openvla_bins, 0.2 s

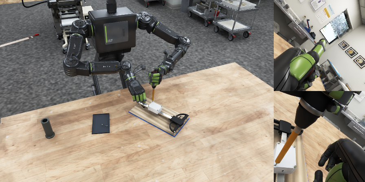R 28 68 1228, 18 89 41, 42 31 -85, 1, tips 17 35 106, 18 59 108, 6 43 74, -10 41 65, -21 39 59. L 40 -82 1147, -92 14 -36, -38 -48 79, 0, tips 67 -94 79, 21 -37 74, 5 -30 64, -11 -29 64, -28 -43 74. Base. Camera 907, 1 -79 -62

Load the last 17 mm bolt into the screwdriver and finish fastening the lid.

128 128 128 128 128 128 3 128 128 128 128 128 128 128 128 128 128 128 128 128 128 128 128 135 134 128 128 128 0 128 128 128 128 128 128 128 128 128 128 128 128 128 128 128 128 128 128
